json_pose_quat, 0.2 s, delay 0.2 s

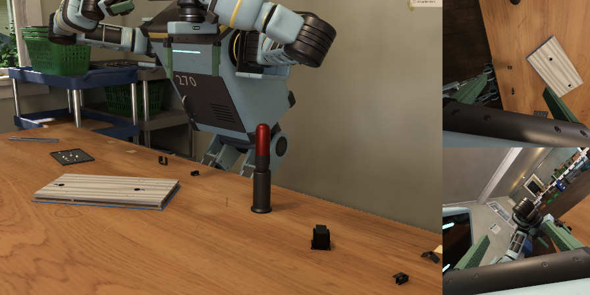R 394 97 480, -10 99 14, 82 16 -55, 110. L 400 300 284, 0 0 -100, 94 -34 0, 110. Base. Camera 1190 1173 409, -69 -68 -26, -70 71 0
{"right": {"position": [0.394, 0.097, 0.480], "rotation": [0.683, -0.563, -0.337, -0.322], "gripper": 0.110}, "left": {"position": [0.400, 0.300, 0.284], "rotation": [0.002, 0.819, 0.574, 0.000], "gripper": 0.110}, "base": [0.000, 0.000, 0.000]}

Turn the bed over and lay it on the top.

{"right": {"position": [0.360, 0.043, 0.435], "rotation": [0.579, -0.520, -0.541, -0.319]}, "left": {"position": [0.400, 0.300, 0.282], "rotation": [0.001, 0.819, 0.574, -0.002]}}
